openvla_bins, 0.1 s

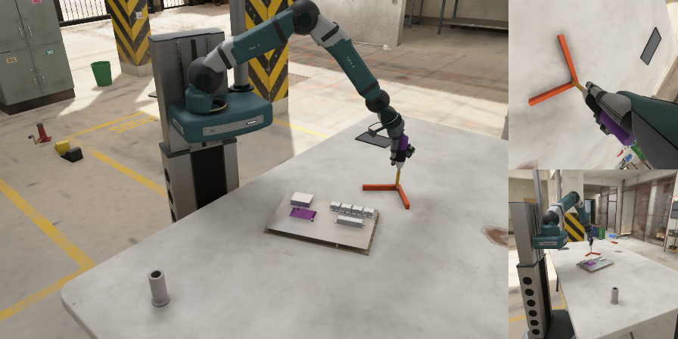R 537 -39 1426, 64 72 -27, 20 18 96, 0, tips 71 92 78, 22 52 86, 5 43 73. Base. Camera 815, -4 -88 -48

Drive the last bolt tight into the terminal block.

128 128 128 128 128 128 0 128 128 128 128 128 128 128 128 128 128 128 128
